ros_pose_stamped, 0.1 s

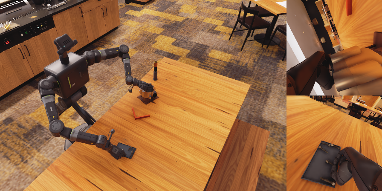R 629 -190 -1, -12 32 -94, 99 6 -10, 0, tips 18 37 106, 19 53 107, 7 45 62, -10 43 56, -22 42 51. L 544 420 152, 56 77 -31, -82 56 -8, 0, tips 18 -38 106, 20 -53 108, 7 -45 62, -10 -43 56, -22 -42 51. Base. Camera 1263 -829 1383, -41 62 -67, 84 54 -2
right_pose: {position: {x: 0.6293, y: -0.1904, z: -0.0014}, orientation: {x: -0.682, y: -0.711, z: -0.075, w: 0.154}}
right_gripper: {position: 0.0000}
right_thumb: {thumb_x: 0.0176, thumb_y: 0.0374, thumb_z: 0.1060}
right_index: {index_x: 0.0190, index_y: 0.0534, index_z: 0.1067}
right_middle: {middle_x: 0.0068, middle_y: 0.0448, middle_z: 0.0625}
right_ring: {ring_x: -0.0099, ring_y: 0.0430, ring_z: 0.0560}
right_little: {little_x: -0.0216, little_y: 0.0418, little_z: 0.0507}
left_pose: {position: {x: 0.5435, y: 0.4200, z: 0.1521}, orientation: {x: -0.400, y: 0.705, z: 0.244, w: 0.533}}
left_gripper: {position: 0.0000}
left_thumb: {thumb_x: 0.0182, thumb_y: -0.0379, thumb_z: 0.1061}
left_index: {index_x: 0.0196, index_y: -0.0531, index_z: 0.1081}
left_middle: {middle_x: 0.0067, middle_y: -0.0451, middle_z: 0.0624}
left_ring: {ring_x: -0.0099, ring_y: -0.0432, ring_z: 0.0559}
left_little: {little_x: -0.0217, little_y: -0.0420, little_z: 0.0509}
base: {forward: 0.0000, left: 0.0000, turn_left: 0.000}

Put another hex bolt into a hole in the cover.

right_pose: {position: {x: 0.6277, y: -0.1915, z: -0.0026}, orientation: {x: -0.682, y: -0.711, z: -0.072, w: 0.155}}
right_gripper: {position: 0.0004}
right_thumb: {thumb_x: 0.0177, thumb_y: 0.0405, thumb_z: 0.1046}
right_index: {index_x: 0.0192, index_y: 0.0512, index_z: 0.1054}
right_middle: {middle_x: 0.0068, middle_y: 0.0448, middle_z: 0.0624}
right_ring: {ring_x: -0.0101, ring_y: 0.0432, ring_z: 0.0558}
right_little: {little_x: -0.0212, little_y: 0.0418, little_z: 0.0506}
left_pose: {position: {x: 0.5437, y: 0.4198, z: 0.1522}, orientation: {x: -0.400, y: 0.705, z: 0.244, w: 0.533}}
left_gripper: {position: 0.0001}
left_thumb: {thumb_x: 0.0172, thumb_y: -0.0379, thumb_z: 0.1061}
left_index: {index_x: 0.0196, index_y: -0.0520, index_z: 0.1081}
left_middle: {middle_x: 0.0067, middle_y: -0.0448, middle_z: 0.0631}
left_ring: {ring_x: -0.0101, ring_y: -0.0428, ring_z: 0.0554}
left_little: {little_x: -0.0213, little_y: -0.0419, little_z: 0.0509}
base: {forward: 0.0000, left: -0.0001, turn_left: 0.000}
